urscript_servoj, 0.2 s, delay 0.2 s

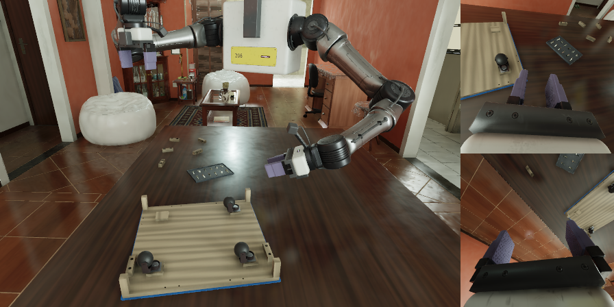R joints 77 31 -59 96 81 -115 59, 547 -166 381, 0 0 -100, 0 100 0, 94. L joints 25 55 -45 89 129 -50 91, 493 277 117, 23 -89 -39, -97 -25 0, 35. Torso joints 380. Base. Camera 1181 548 466, -79 -47 -39, -52 86 1
servoj([1.3476, 0.5448, -1.0243, 1.6709, 1.4069, -2.0102, 1.0361]) # right
rq_move(0) # right
servoj([0.4311, 0.9684, -0.7810, 1.5550, 2.2598, -0.8803, 1.5854]) # left
rq_move(161) # left
set_torso([0.380])
set_base([0.000, 0.000, 0.0000])

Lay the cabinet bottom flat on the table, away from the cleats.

servoj([1.3472, 0.5447, -1.0254, 1.6695, 1.4048, -2.0091, 1.0343]) # right
servoj([0.2210, 0.9193, -0.7045, 1.6412, 2.3194, -0.4081, 1.5592]) # left
set_torso([0.381])
set_base([0.000, 0.000, 0.0001])
